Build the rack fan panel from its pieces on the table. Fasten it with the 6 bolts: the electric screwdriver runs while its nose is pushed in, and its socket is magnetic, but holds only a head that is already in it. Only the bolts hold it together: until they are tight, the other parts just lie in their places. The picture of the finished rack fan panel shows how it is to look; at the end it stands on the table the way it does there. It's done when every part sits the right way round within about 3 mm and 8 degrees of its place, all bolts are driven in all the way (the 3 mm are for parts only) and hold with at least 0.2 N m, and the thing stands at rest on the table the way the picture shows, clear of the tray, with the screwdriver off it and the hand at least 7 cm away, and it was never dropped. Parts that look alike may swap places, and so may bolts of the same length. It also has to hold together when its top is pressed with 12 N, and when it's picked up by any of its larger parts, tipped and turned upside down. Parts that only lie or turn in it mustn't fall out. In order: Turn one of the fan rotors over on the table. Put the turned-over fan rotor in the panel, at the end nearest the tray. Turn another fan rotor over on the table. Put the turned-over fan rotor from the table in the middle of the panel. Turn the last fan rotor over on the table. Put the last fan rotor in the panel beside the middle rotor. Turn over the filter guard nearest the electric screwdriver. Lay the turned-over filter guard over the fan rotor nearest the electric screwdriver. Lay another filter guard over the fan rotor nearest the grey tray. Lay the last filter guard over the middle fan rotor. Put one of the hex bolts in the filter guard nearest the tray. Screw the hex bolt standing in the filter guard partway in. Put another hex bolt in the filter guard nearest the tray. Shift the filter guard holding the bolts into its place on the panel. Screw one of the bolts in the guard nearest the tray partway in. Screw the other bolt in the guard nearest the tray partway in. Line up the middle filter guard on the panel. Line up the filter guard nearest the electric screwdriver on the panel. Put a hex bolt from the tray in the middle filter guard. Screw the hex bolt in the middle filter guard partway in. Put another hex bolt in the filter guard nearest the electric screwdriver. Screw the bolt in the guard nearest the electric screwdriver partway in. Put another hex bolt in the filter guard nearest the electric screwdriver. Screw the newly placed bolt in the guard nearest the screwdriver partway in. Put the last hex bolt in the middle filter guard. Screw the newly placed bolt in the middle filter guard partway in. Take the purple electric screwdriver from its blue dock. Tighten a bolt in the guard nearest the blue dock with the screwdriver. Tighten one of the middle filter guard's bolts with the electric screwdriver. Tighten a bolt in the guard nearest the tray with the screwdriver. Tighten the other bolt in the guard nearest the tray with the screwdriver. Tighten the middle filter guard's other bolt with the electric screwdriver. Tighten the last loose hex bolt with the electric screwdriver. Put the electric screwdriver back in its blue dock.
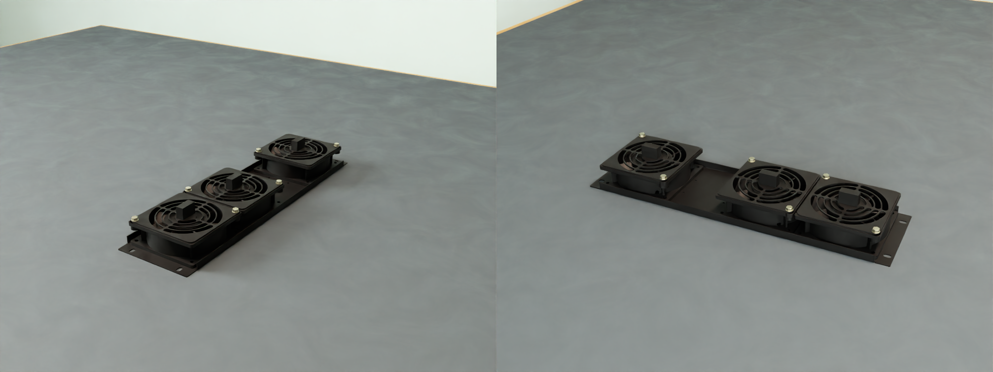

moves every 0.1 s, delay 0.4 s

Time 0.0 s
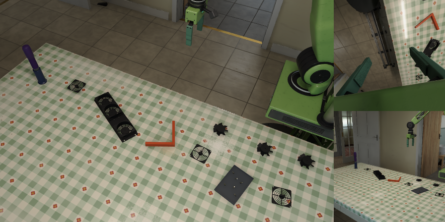C551 R531682497501600499453500412104e621549491

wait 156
R499501501500500500478
R494504508502503500500
R487509517505506501500
R479516527507509501500
R474522533508511501500
R470526535509512502500
R470527533509512503500
R471528534509512503500
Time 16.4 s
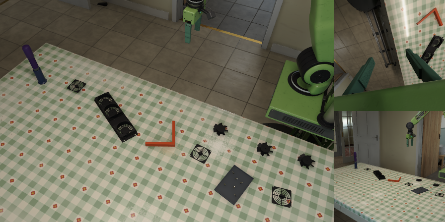C551 R528684501501600502449502414083e618550491

R471529535509511503500
R470528535508510503500
R469528535507510504500
R468530535507510505500
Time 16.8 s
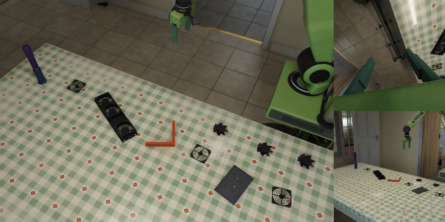C551 R517694515500599514435511425082e602556495

R470531534506509505500
R471531533506508505500
R472532534506508505500
R472535532505508505500
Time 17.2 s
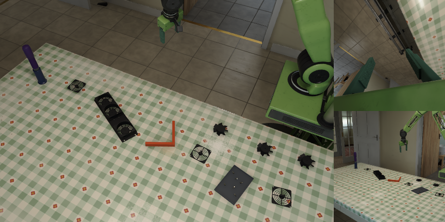C551 R506705528500597524425516436082e585565501

R474536532504508506500
R473536533504507506500
R473536532504507506500
R473535530503507506500
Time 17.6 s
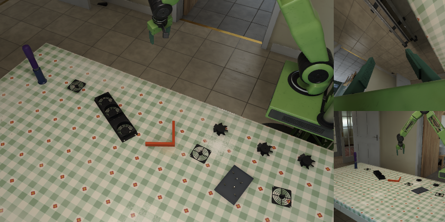C551 R492720544497594533415516449082e569576507

R474534528502506506500
R474535527502506507500
R475538526502506507500
R480535525502505506500
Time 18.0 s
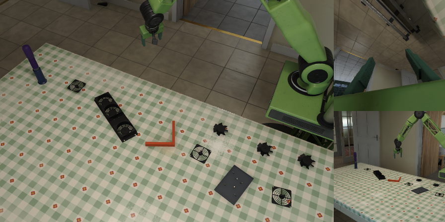C551 R481736558494592539409511460082e554589516

R484530522501504505500
R488521515501503504500
R492513509
R496505504
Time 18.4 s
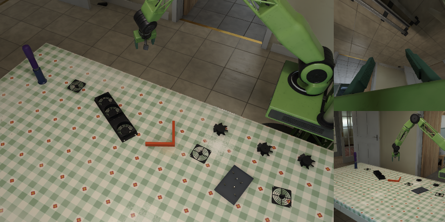C551 R471749568491590542405505469082e542603524

R499502502500500501500
hold
hold
hold
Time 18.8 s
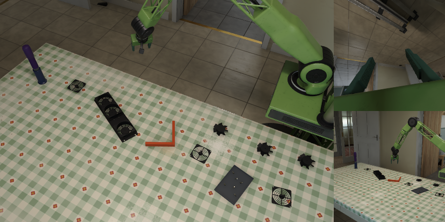C551 R465761576488589544403500474082e536612529

hold
B496500501
B489500504
B480500507
B472501509
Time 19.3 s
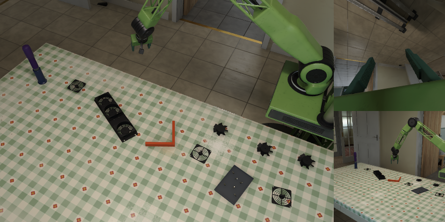C551 R465762577487589544403499474082e536613529

B466501511
B460501513
B453502515
B447503517
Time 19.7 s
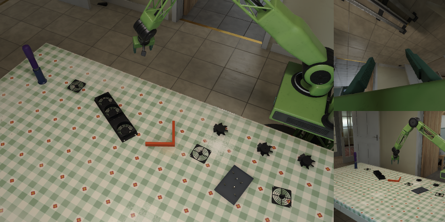C551 R468762571487589544404499473082e539613525

B443503519
B439504520
B436506521
B433507522
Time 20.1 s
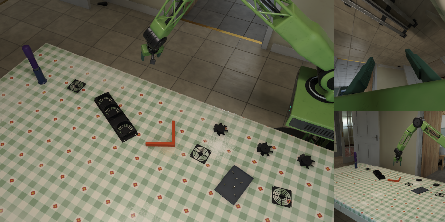C551 R479762556485589543405499470082e552613512

B432508523
B432510523
B432511523
B433511522
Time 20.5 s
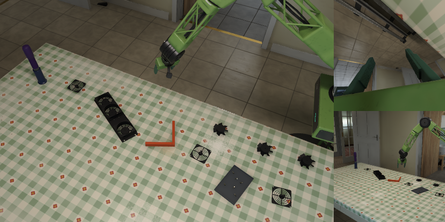C551 R497762531483589542407499464082e573613491

B435512521
B438513521
B442513520
B447513518
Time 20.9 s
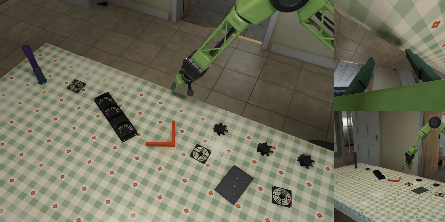C551 R522762498479589541410499457082e598613467

B452513516
B458512514
B464510512
B471508510
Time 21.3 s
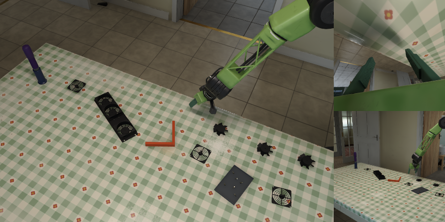C551 R543762471477589540413499451082e621613444

B478507508
B485505506
B492502503
hold
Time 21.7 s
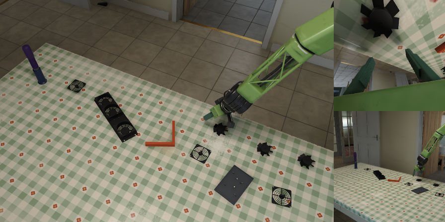C551 R556762455475589539414499448082e638613429

hold
hold
hold
hold
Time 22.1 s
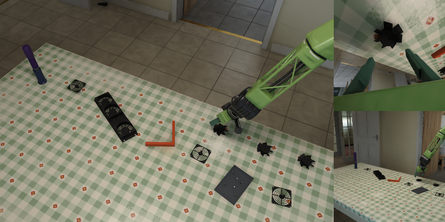C551 R562762447475589538415499447082e644613423

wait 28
R502501492501498501500
R504502482503496502500
R505504481506496504500
R504506487509498506500
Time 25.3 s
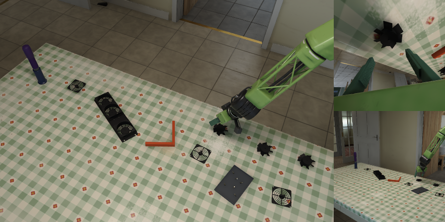C551 R562762447475589538415499447082e644613423

R504508492511500507500
R503508492511500508500
R503509494510500508500
R503511496508500506500
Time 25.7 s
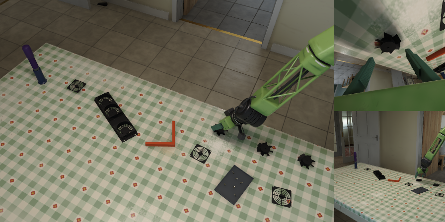C551 R563763442470586541418499443082e644612418

R502512498504500503500
R500509500502500502460
R500505501501500501460
R500503499500500500460
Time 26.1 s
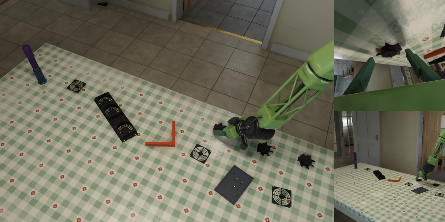C551 R565767439462575554418499443082e641617410

R500500500500500500460
R500500500500500500490
R500500500500500500490
R500500500500500500490
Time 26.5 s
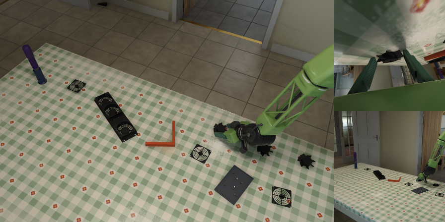C551 R565771438459571557418499443069e639621407

hold
hold
hold
hold
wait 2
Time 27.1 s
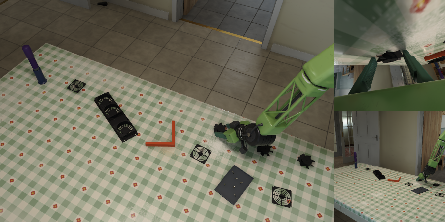C551 R565771438459571557418499443067e639622407

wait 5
R501496500496500497500
R502492499491500493500
R502491499489500492500
R502494498489500492500
R502497498490500492500
R501496498490500492500
R501496498489500492500
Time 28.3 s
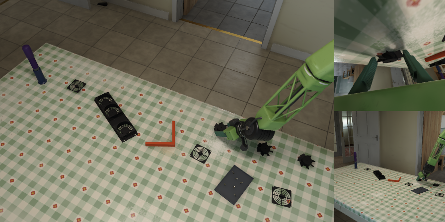C551 R566768438464578551418499443067e640618410

R502496499489500493500
R501497499490500493500
R501498499490500493500
R501498498490500493500
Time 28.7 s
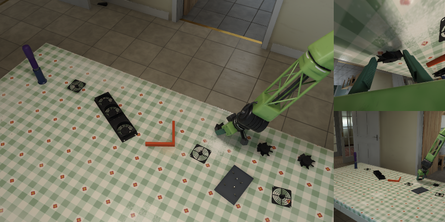C551 R566767437473588538418500443067e643614415

R502497498490500493500
R502497498490500492500
R502498499489500491500
R501498498487500490500
